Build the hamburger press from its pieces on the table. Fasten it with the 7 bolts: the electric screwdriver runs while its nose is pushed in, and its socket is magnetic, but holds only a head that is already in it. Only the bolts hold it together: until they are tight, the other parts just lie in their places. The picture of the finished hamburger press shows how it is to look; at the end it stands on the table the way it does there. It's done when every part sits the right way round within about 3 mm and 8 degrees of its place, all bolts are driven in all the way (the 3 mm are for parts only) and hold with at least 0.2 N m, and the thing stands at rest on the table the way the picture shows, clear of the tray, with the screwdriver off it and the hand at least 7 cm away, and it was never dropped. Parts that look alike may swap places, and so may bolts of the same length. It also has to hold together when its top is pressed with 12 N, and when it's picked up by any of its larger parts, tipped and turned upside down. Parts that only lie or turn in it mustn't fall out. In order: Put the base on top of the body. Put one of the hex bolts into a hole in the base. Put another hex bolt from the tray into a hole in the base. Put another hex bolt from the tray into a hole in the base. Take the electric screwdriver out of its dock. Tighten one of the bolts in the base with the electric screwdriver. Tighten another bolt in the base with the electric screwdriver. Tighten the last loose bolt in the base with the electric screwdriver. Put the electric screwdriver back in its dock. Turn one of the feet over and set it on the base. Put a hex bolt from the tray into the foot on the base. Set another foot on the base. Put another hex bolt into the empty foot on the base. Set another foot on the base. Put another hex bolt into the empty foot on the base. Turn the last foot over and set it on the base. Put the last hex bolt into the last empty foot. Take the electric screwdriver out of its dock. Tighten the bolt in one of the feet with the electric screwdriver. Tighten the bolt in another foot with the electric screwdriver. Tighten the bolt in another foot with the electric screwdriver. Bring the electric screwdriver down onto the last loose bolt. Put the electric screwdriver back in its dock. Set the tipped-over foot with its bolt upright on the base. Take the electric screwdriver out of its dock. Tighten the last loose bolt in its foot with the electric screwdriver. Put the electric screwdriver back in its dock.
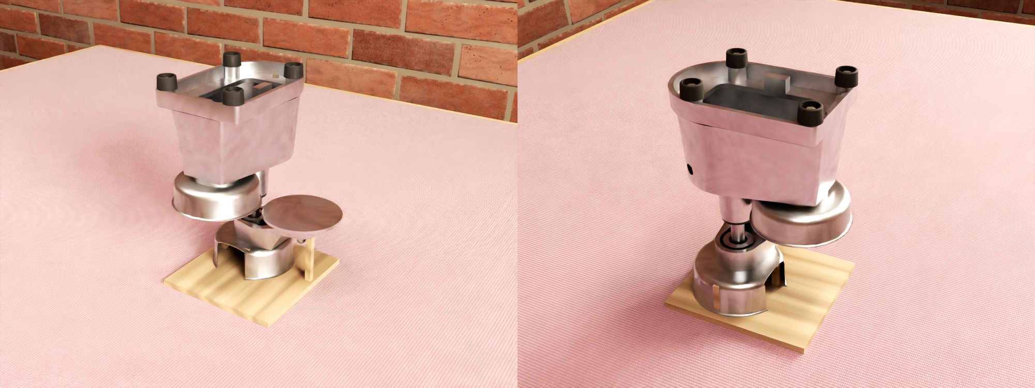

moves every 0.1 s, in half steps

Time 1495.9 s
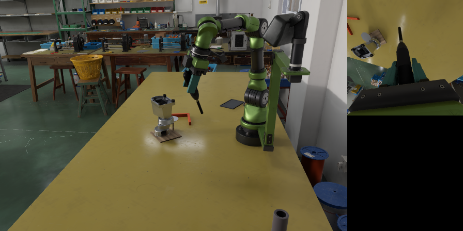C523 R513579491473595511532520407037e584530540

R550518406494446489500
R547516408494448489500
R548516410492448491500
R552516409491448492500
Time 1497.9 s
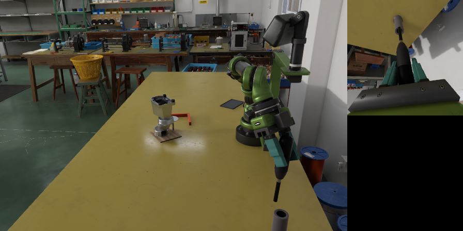C523 R569597394532584455584497554037e558561497

R514504476493490501500
R506500488496494501500
R502498496
hold
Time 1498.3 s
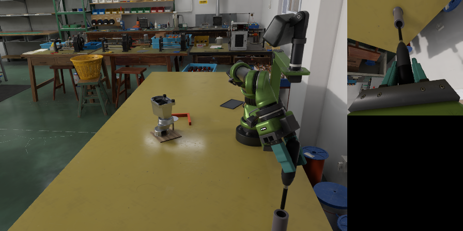C523 R571598391534582454581499559037e558564493

hold
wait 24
R500500500
R500504500
R498512501
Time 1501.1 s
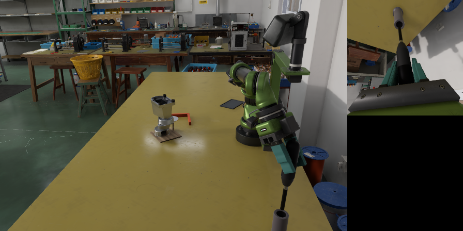C523 R571599391534582454581499559037e558564494

R498520501500500497500
R498530501
R498540501
R500548500
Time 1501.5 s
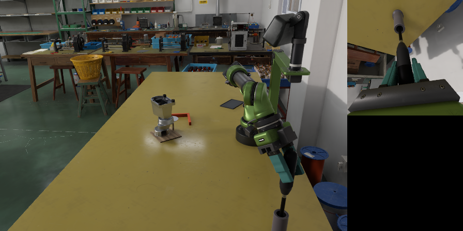C523 R570607391535582454581498559037e555565495

R500554500
R501554502
R498552501
R498546501
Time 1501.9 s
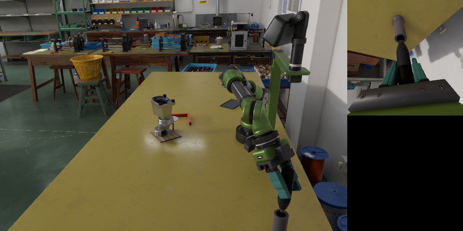C523 R570619391535582454581498559037e552568495

R498540501
R500530500
R500522500
R500514500
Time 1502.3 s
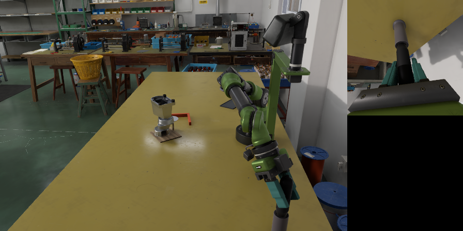C523 R570625391535582455581498558037e550570495

R500508500
hold
hold
R500506497500500500523
hold
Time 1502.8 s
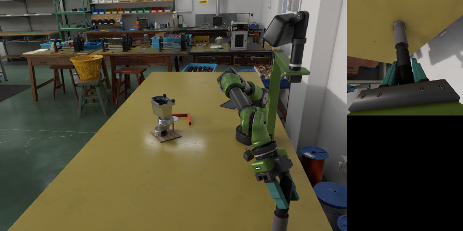C523 R570625391535582455581497558037e550571495

hold
R502504499
hold
hold
hold
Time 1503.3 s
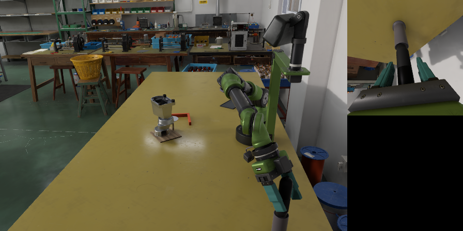C523 R570626391535582455581498558060e550571494

hold
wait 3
Re523478500
hold
hold
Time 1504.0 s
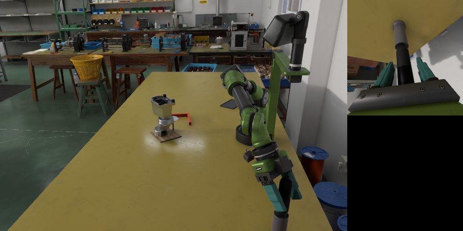C523 R571626391535582455581498558060e553568494

hold
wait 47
R498500501
R497496503
R494488505
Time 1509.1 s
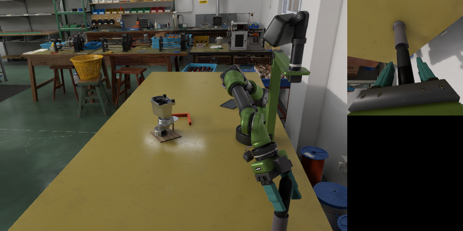C523 R570626391535582455581498558060e553568494

R492480509
R489474514
R485464520
R482456522
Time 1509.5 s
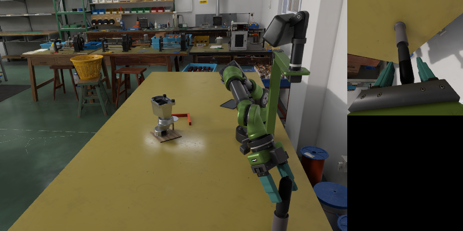C523 R568620394535582455581498558060e552564498

R479450525
R474450529500502500500
R463456530502506499500
R453462531503510497470
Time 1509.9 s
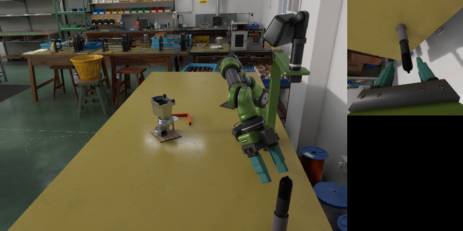C523 R563610400534582454582498557060e551559504

R442468534505514496500
R432472537505518496500
R420478541506524495500
R414482544508528494500
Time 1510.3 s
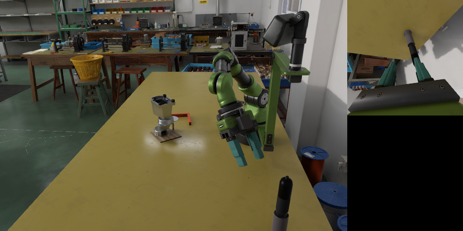C523 R549603408531582453588494547049e549555512

R412482543506528495500
R410484545508528494500
R410488547508530494500
R412490550509532495500
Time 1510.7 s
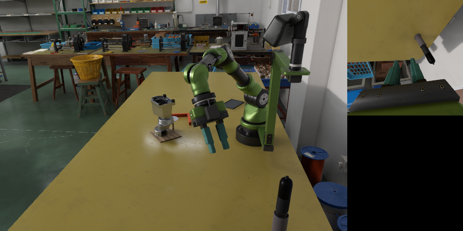C523 R526599419523584451596486522030e546553518

R415490554509532495500
R416490555508532494500
R420492557508532494500
R424492562509532492500
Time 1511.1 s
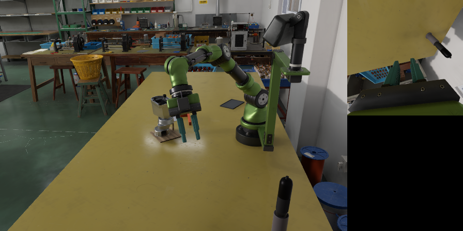C523 R508597431515586452598481497030e544553523

R425492566509534492500
R426490570508534494500
R428490573509534492500
R431490577511534494500
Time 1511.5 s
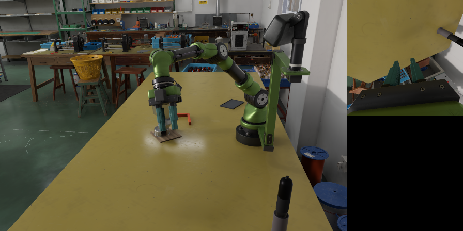C523 R491595447508589454592476470030e542552527

R435494578511534494500
R437494582509536492500
R441496583509536492500
R445498585509534492500
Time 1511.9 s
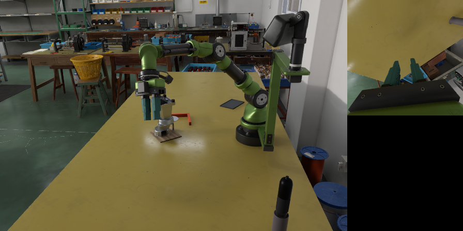C523 R477593465501592460579475445030e540552532

R449500590511534494500
R453502592511536494500
R459504592508536494500
R466508595509534492500
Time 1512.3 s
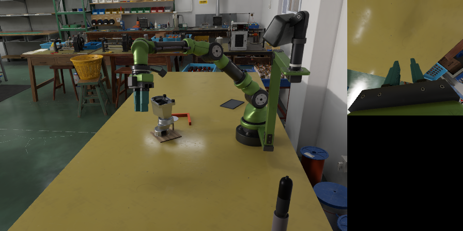C523 R467594485496594467560476424030e539552537

R471508595509534492500
R473510597509534492500
R477510599509534492500
R480510599511534494500
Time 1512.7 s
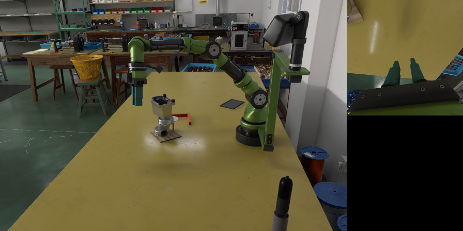C523 R461596507494597475536479409030e538552543

R482508599509532495500
R488506600508532494500
R495508602509532492500
R496512603509532492500
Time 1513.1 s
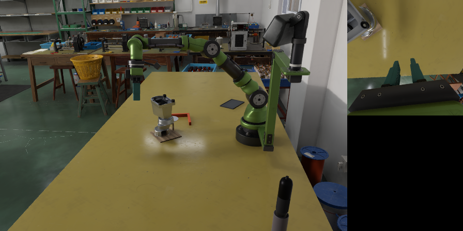C523 R458597527493598482515483403030e539551549

R499514604508532494500
R502514601508530494500e500502536
R505514601508528494500
R508516602508528494500
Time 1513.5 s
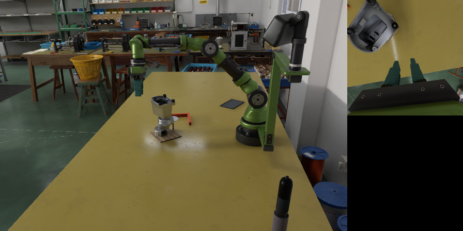C523 R459601553495599490487489401030e539552557

R511518602509528495500
R512520601509528495500
R511524594506526495500
R513532582506522495500
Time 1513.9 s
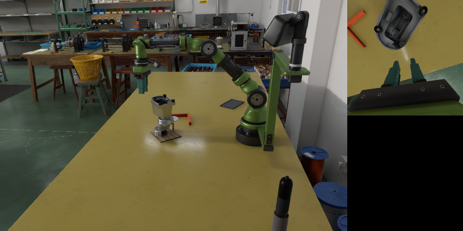C523 R461605574498600496467496406030e539553563

R511542568506518495500
R509552552505514496500
R506560536502510499500
R504564520502506499500
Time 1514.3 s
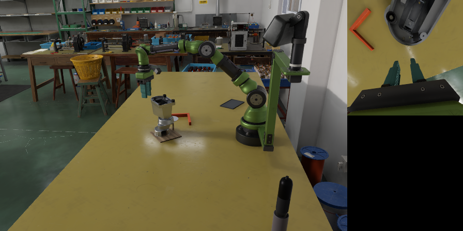C523 R463617587500600499456500410030e538555567

R501558507
R501548502
R502532499
R499518498
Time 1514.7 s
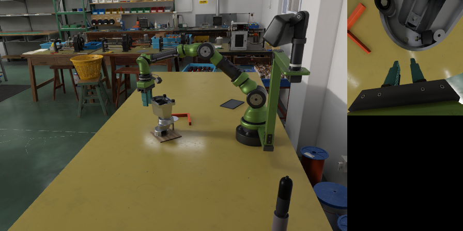C523 R464627588501600500455500411030e537556568

hold
R500502500
hold
hold
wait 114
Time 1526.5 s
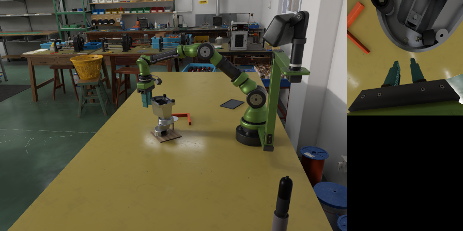C523 R463628588501600500455500411030e537557568

R500496500
R500488500
R500478500
R499468498
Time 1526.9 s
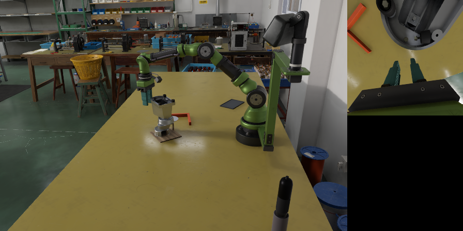C523 R463625588500600500455500411030e537556568

R499460498
R500454500
R502452499
R500452497
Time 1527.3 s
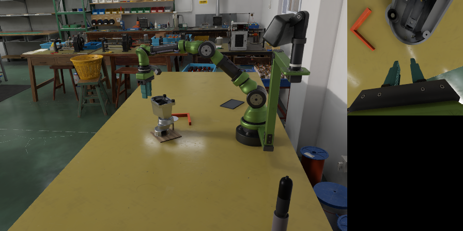C523 R463614587500600500455500411030e538555567

R503456495
R508462494498502501514
R511472486
R515484477498502501500
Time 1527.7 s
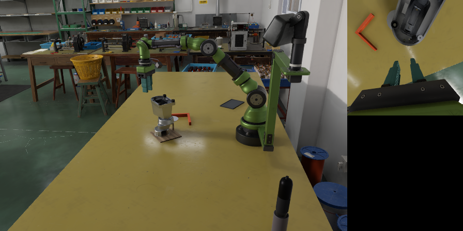C523 R465607585500600499454499411030e540552566

R520494468496502501500
R525500464494502502500
R525502461
R527502460496502501500
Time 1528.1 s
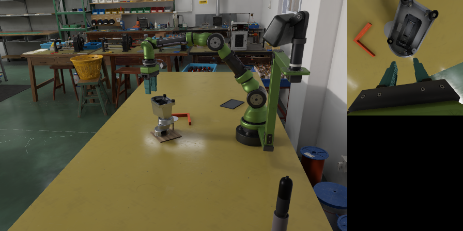C523 R470607578498600497453496412044e547546563

R527502463494502502500
R523502471
R515502480498502501500
R510500487498502501500
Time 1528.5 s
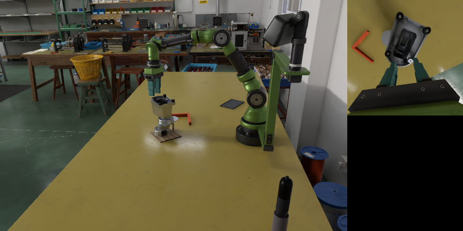C523 R475607571497600494452493413044e553541560

R505500493
hold
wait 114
R500500500500500500473
R500502500
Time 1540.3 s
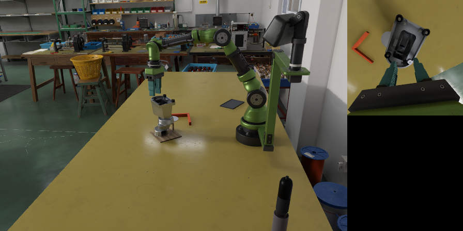C523 R475607570496600494452493413044e553541560

R500504500497500500500
R498508501
R498510501498502501500
R498510501
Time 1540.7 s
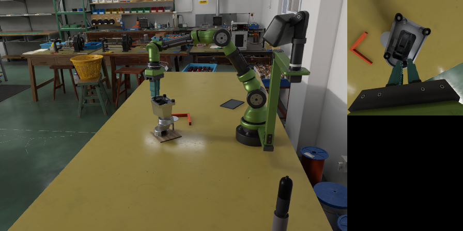C523 R475609571496600492451491413017e553541560

R498508501
R500510500
R500508500
R500508500
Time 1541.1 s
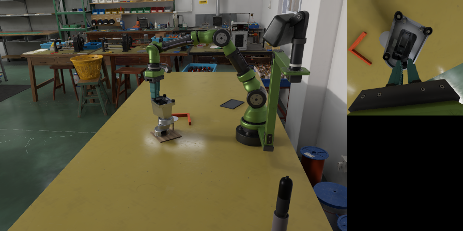C523 R475611571496600492451491413017e553541561

R500508500
R500506500
R500504500
R500504500
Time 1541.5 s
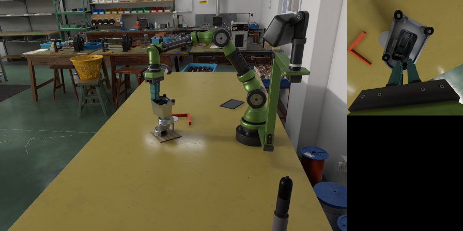C523 R475612571496600492451491413017e553542561

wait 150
R500500500500500500496
hold
hold
hold
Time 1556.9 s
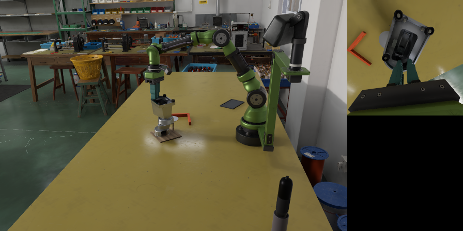C523 R475612571496600492451491413013e553542561

R500500500500500500496
R500500500500500500497
R500500500500500500497
hold
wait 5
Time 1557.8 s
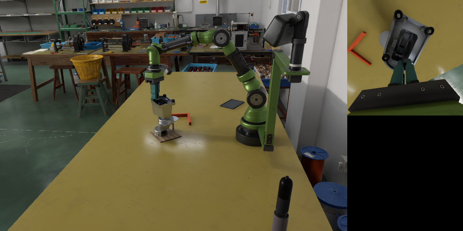C523 R475612571496600492451491413010e553542561

Re498500491
hold
hold
hold
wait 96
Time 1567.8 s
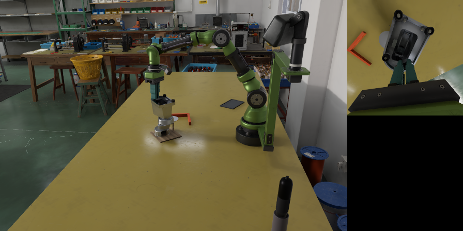C523 R475612571496600492451491413010e552542560

R500500500502500499500
R500500500505500496500
R500498500507500497500
R499496498509500495500
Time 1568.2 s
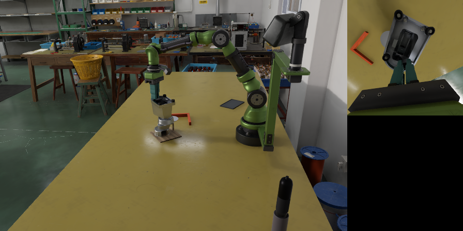C523 R475612571498600496451496413010e552542559

R499496498509500495500
R500496500511500494500
R500496500511500494500
R500496500511500494500
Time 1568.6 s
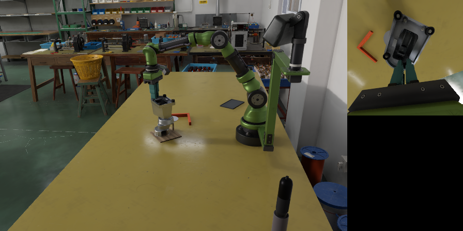C523 R475611571503600504451505413010e550543557

R500496500512500493500
R500496500512500493500
R502496499514500491500
R500496500514500491500
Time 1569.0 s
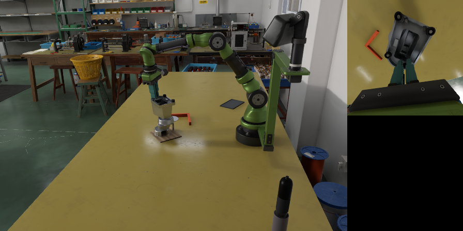C523 R475610570509599514452517414010e547544554

R499496498514500491500
R500496500515500493500
R500494500515500493500
R500494500515500490500
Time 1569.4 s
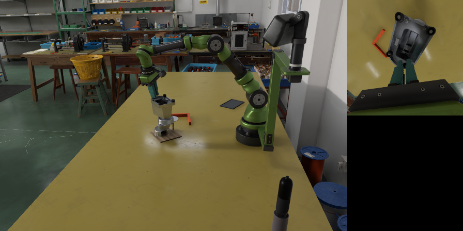C523 R475609571515596525453529417010e544546551

R500494500515500490500
R499494498514500491500
R499496498514500491500
R496496501513500494500
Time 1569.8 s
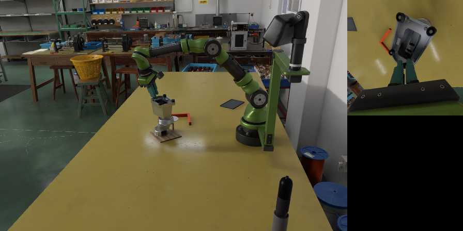C523 R475608570520592534455540420010e541549548

R493496503509500495500
R489496506505500496500
R486498509503500497500
R485498510
